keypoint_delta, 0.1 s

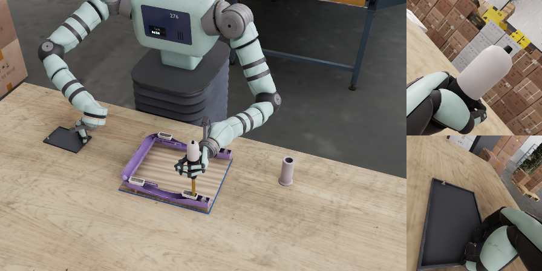R -441 1131 1313, -15 98 -8, -48 0 88, 2, tips 15 29 90, 15 50 92, 5 36 62. L -66 947 980, -92 0 -40, -40 -8 91, 0, tips 13 -31 102, 17 -38 104, 4 -35 101. Base. Camera 1132, 0 64 77, 100 -1 0

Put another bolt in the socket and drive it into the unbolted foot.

R500502500498501504502501496t500504500i501496500m500500500 L500505499500499500500499500t504484495i497523485m500500500 B500500500
